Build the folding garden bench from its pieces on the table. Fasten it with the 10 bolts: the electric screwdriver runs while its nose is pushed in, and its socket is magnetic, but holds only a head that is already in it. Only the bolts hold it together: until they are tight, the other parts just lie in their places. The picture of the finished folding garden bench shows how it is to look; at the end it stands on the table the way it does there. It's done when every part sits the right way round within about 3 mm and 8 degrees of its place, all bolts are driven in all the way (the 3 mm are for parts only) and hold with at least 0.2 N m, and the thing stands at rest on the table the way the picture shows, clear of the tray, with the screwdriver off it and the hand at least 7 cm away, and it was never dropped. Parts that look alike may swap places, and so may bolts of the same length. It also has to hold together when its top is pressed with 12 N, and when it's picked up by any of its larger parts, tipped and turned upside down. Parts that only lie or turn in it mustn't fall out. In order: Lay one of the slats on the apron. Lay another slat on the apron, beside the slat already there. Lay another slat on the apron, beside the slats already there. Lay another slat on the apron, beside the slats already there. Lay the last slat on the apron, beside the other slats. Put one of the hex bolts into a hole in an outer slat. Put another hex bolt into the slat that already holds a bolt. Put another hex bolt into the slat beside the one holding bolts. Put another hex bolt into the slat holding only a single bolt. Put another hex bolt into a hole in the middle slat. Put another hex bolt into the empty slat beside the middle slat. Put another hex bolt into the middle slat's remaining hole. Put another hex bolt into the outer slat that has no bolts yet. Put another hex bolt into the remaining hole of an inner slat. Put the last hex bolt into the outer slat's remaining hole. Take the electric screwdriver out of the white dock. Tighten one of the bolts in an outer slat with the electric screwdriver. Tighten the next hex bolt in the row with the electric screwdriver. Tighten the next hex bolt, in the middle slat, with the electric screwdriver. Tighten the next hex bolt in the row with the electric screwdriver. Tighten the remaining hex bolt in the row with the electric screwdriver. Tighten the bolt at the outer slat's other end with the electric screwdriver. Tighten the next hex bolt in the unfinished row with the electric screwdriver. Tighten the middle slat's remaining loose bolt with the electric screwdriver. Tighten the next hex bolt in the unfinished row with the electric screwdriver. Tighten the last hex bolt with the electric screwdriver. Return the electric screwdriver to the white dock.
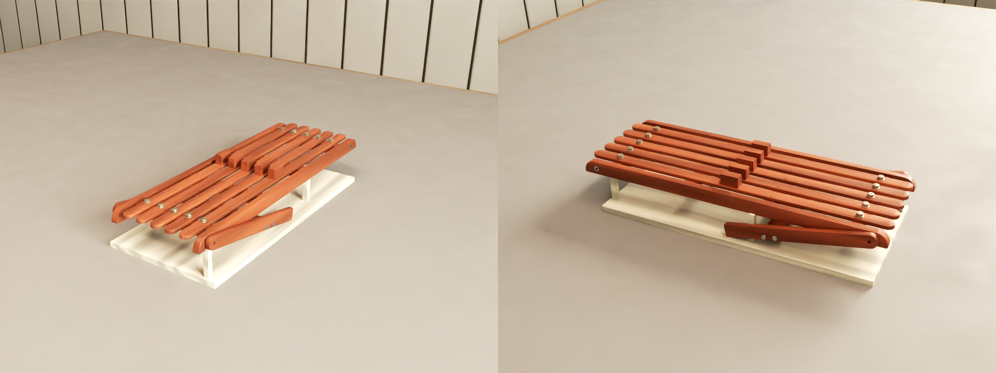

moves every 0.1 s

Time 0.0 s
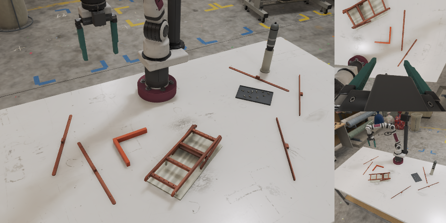C538 R448613462500600498410499456080

hold
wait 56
R500502499500502500460
R498510495500507500460
R497519490500512500460
R496527486500518500460
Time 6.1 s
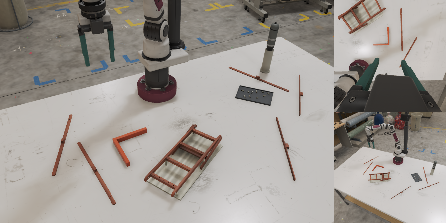C538 R447617460500600498406500465063

R495533483500522500471
R495537481499524500500
R495540480499526500500
R495542480499526500500
R494544480499526501500
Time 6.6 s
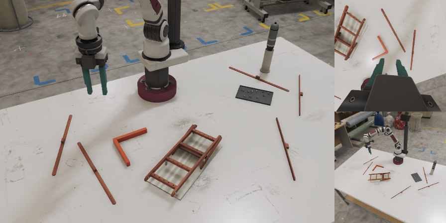C538 R443640450499600498401500514034

R494544481499526501500
R493544481499525500500
R493545481499525500500
R493546481499525500500
R494545480499525501500
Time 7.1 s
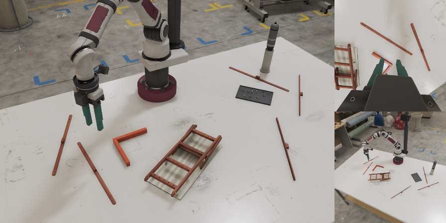C538 R440665441499600499419500558034

R494544481499524501500
R495541482498522501500
R496537484498519500500
R497532487499516500500
R497527490499512500500
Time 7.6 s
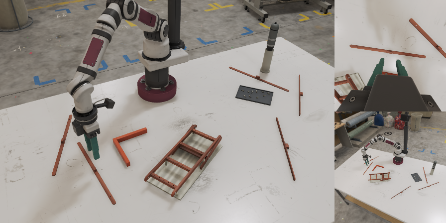C538 R438685433498600499444499583034

R497520494499507501500
R498513498499503501500
R500506500
R500502500499500500500
hold
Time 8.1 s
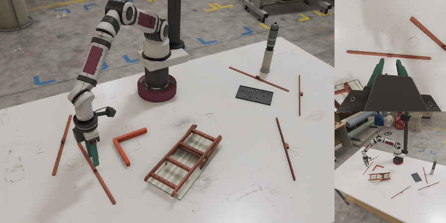C538 R438690432497600498448500585034

hold
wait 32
R500500500500500500494
R500503499
R499508499
R499512499
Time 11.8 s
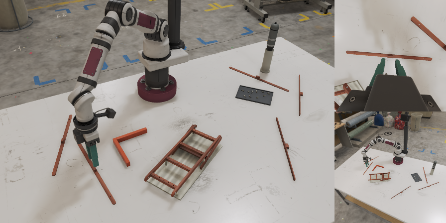C538 R438692432497600498448500585028

R498515499
R499515499
R500513499
R500510500
R500507500
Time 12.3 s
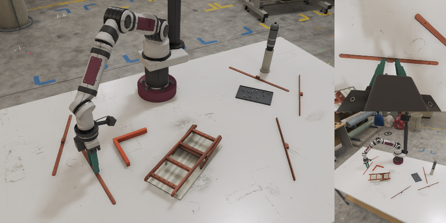C538 R437699431497600498448500585028

R500504500
hold
hold
R500500500500500500485
hold
hold
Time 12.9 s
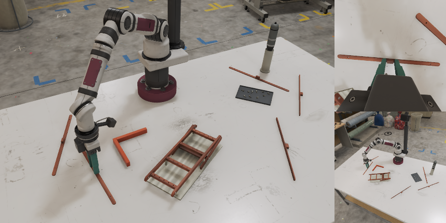C538 R437700431497600498448500585017

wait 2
R500500500500500500494
R500498500
R500493500
R500488500
R500483500
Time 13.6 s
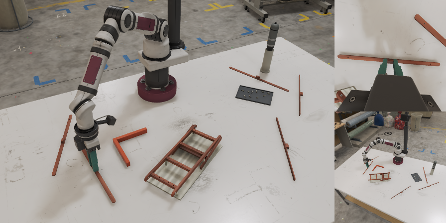C538 R437697431497600498448500585017

R500482501
R500484501
R500488500
R500494500
hold
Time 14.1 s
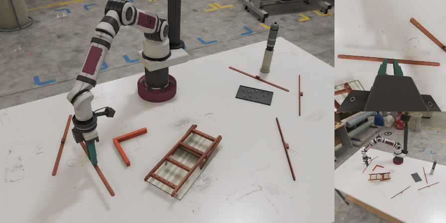C538 R437690432497600498448500585017

hold
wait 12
R500499500
R504494500500497500500
R510488500500493500500
R520485500500486500500
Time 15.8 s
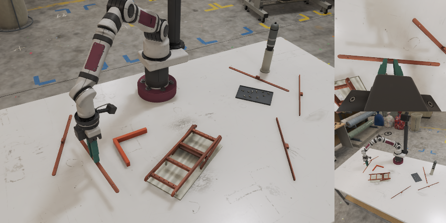C538 R440686431497600497442500581017

R530486501500480500500
R536487501501476499500
R538488502501474499500
R539489502501473499500
R539491502500473499500
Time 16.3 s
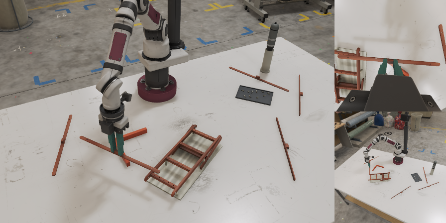C538 R459680431498600497411500546017

R540493502500473499500
R540494501501474500500
R539496501501474500500
R539497501500473499500
R539497501500473499500
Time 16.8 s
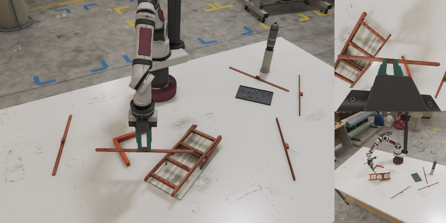C538 R480677430499600497400499497017

R539497501500473499500
R539499501500474499500
R539500501500474499500
R539502500500473499500
R538504500500473499500
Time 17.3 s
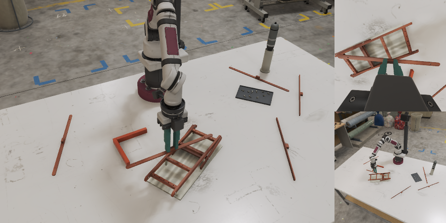C538 R502677429501600497414499449017

R537506501500475500500
R535506501500477500500
R529507501500480499500
R524507500500483499500
R516509499500489499500
